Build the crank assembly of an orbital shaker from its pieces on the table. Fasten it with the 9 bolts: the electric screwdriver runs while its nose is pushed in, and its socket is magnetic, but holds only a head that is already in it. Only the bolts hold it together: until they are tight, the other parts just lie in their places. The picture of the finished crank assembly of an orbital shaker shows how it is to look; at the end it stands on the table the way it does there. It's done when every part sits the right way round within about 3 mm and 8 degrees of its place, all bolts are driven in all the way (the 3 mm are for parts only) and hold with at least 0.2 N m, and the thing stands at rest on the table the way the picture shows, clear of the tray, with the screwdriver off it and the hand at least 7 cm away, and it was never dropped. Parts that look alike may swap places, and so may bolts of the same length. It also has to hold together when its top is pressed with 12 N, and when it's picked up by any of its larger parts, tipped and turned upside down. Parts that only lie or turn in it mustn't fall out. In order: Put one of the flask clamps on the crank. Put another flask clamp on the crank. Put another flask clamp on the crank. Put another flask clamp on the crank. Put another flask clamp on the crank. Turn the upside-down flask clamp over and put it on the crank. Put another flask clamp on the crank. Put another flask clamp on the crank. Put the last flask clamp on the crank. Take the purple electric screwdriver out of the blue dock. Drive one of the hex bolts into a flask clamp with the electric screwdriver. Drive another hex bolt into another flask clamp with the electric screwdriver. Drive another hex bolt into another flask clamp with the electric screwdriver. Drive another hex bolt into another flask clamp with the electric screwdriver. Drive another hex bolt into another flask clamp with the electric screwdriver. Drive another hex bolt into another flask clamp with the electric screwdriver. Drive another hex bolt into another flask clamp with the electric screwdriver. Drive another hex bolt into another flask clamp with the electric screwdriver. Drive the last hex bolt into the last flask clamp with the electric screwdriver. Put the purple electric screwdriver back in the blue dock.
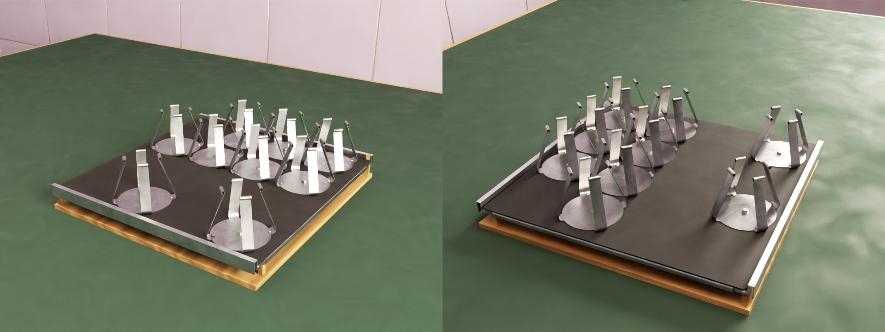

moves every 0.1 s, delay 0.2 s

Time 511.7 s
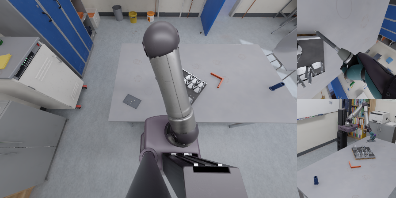C566 R543665387575535557436561547000t535564603i520537569m506535569r491531564l478530562e510547315

R566484506512516502500
R564484506512516502500m500509491
R563485505512516501500
R563485504512517500500
R564486503512517499500m499508490
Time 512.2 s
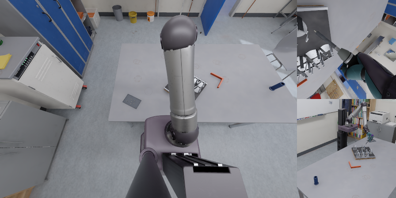C566 R570659390585529545447549569000t535564603i520537569m506535569r491531564l478530562e521546320

R563486503513518499500e518512516
R563487502513518498500
R562488502513518497500
R562490502513519496500
R563491502514519495500m500507489
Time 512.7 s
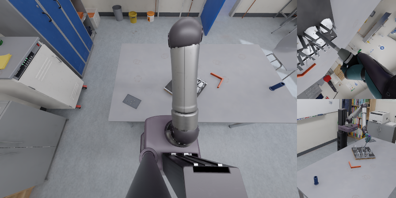C566 R596653391594521527467536587000t535564603i520537569m505536570r491531564l478530562e528551326

R562493502514519495500
R557498502512518495500e516531524
R548506501510515495500
R533517500507511497500m500507488
R519526499504506498500
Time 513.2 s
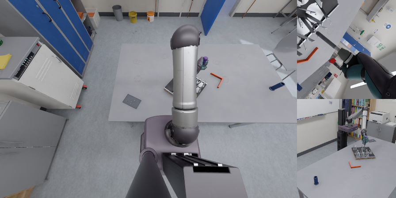C566 R621650391599512505493520598000t535564603i520537569m505536570r491531564l478530562e533561335

R507532499r498510491
R502534498
R500530498
R500522499
R500512499
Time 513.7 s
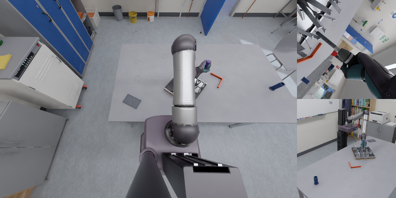C566 R630660390600508495504514599000t535564603i520537569m505535569r491531565l478530562e537574342

R500505499501500501500
hold
hold
hold
Rr499510490
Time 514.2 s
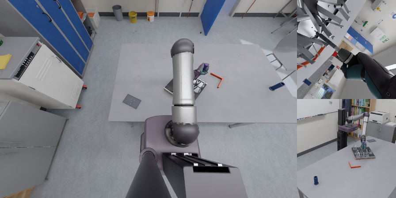C566 R630666390600508495503513599000t535564603i520537569m505535569r491531565l478530562e538579345

Rm500508490
hold
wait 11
R498499499
R497501498
R497503498
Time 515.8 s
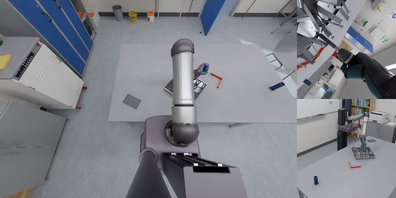C566 R630666390600508495503513599000t535564603i520537569m506535569r491531565l478530562e538579345

R498504498
R500504498
R500503499m500509491
R501502498
hold
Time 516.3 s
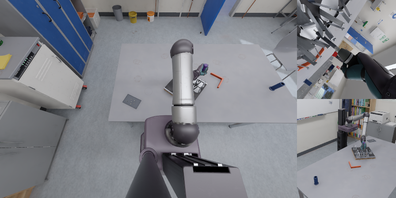C566 R629668390600508496503513599000t535564603i520537569m506535569r491531565l478530562e537580345

R501500498
R501499499
hold
R501499500m500507489
R500499500
hold
R499499499
R498499499
R499499498m499507488
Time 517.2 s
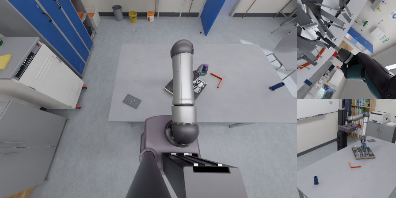C566 R630668390600508495503513599000t535564603i520537569m506536570r491531565l478530562e538581345

R500500498
hold
R501500499m500507488
hold
Ri502507488
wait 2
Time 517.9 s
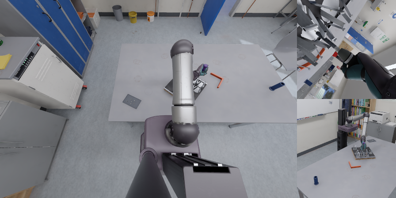C566 R629668390600509495503513599000t535564603i520537569m505535569r491531565l478530562e538581345

hold
hold
hold
Rm500508490
Ri501508488
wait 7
Ri501508488
hold
R500499500501500499500
R500497500
R501496501502500498500
R502497500m500509491
hold
R501499499
Rm500508490
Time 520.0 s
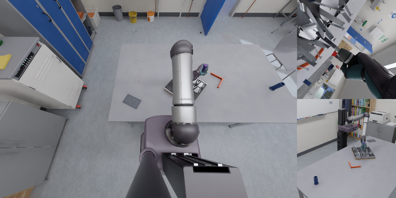C566 R630668390600507496504512599000t535564603i520537569m506535569r491531565l478530562e538581346

Ri500508488
R499498499
R499499498l500510487
hold
R501499498m500507489
hold
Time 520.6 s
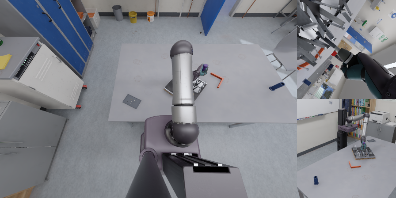C566 R630668390600506496504512599000t535564603i519537569m506536570r491531565l478530562e538582346

R502499499i501508488m500507488
R501499500
hold
R500500500
R499500499
R498500499
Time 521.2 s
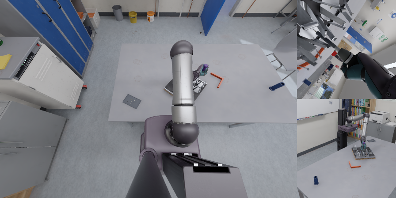C566 R630668390600506496504512599000t535564603i520537569m506535569r491531565l478530563e538582346

Rl500509486
hold
hold
Ri502507488
hold
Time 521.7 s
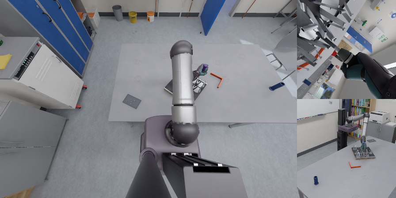C566 R630668390600507496504512599000t535564603i520537569m506535569r491531565l478530562e538582346

hold
hold
hold
hold
hold
hold
Ri501508488m500508490
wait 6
R499499499
R499498498m499508490
R499497498r499510491
R500498498
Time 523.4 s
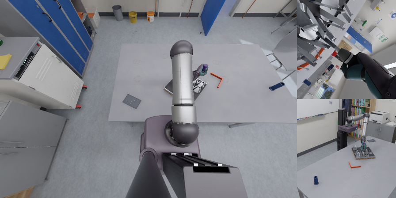C566 R629668390600507496504512599000t535564603i520537569m506535569r491531565l478530562e538582346

R501498498i500508488
R501499498
R501499497
R501499498m500508490r499510490
R502499499
R502499501
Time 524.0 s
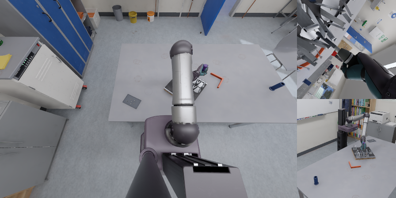C566 R629668390600506496504512599000t535564603i519537569m505535569r491531565l478530563e537582346

R501499501i501507488
R500499501
R499499500
R498499499
hold
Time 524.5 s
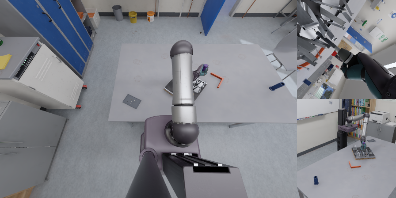C566 R630668390600506496504512599000t535564603i520537569m505535569r491531565l478530563e538582346

R499500498
R500500498
hold
R500500499i501507488
hold
hold
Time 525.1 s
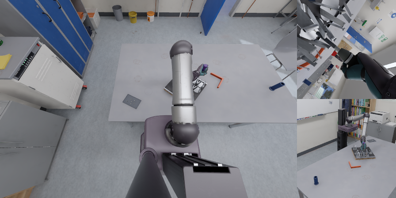C566 R629668390600507496504511599000t535564603i520537569m505535569r491531565l478530563e537582346

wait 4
Rm500509491
hold
Ri502507488
hold
hold
Rm500507489
hold
hold
Ri501508488l500509486
hold
Rm501507488
hold
R499499499
R499498499r498510490
Rm500508489
hold
R501498499
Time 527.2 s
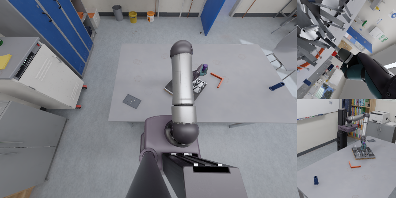C566 R629668390600507496504512599000t535564603i520537569m506535569r491531565l478530562e537581346

R501498500i500508488
Rm499508489
R500499500
R499499498
R499499497
R500499497m500508490r499510490
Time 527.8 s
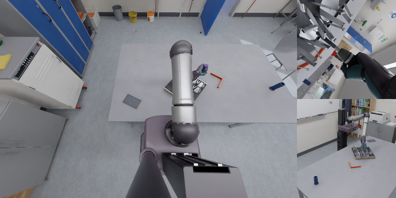C566 R629668390600506496504512599000t535564603i520537569m505535569r491531565l478530562e537582346

R502499498
Ri501507488
R503500499
R502499500
R501499501
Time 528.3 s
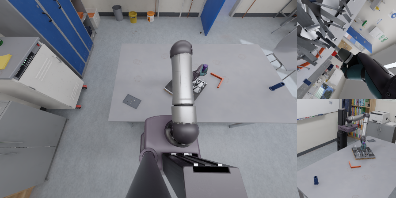C566 R629668390600507496504512599000t535564603i520537569m506535569r491531565l478530562e537582346

R500499500
R499500499
hold
hold
hold
hold
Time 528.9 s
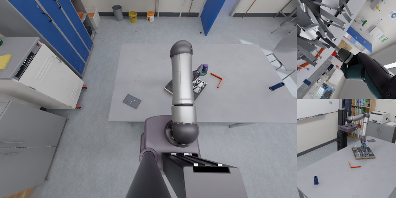C566 R629668390600507496504511599000t535564603i520537569m506535569r491531565l478530562e537582346

hold
Ri501508488
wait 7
Ri502508488m500509491
hold
hold
hold
hold
hold
R499499499m499507489r499510490
R498498499
Ri501508488
hold
R501498499501500500500m500507488
hold
